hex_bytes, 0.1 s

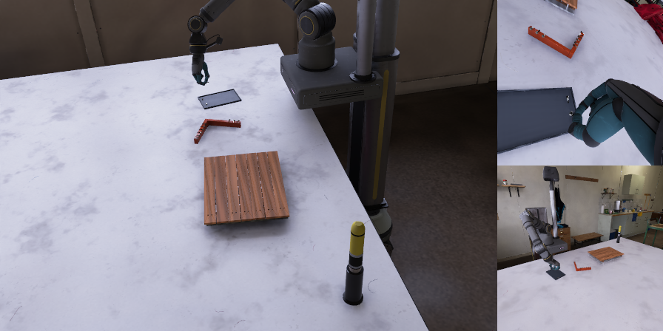R -224 976 1860, 26 96 10, -43 21 -88, 0, tips 14 32 90, 16 43 92, 6 38 53. Base. Camera 1802, -4 59 80, 100 6 0

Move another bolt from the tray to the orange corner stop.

84E8737F58217D56C9FED800800800800800800800800800800800800
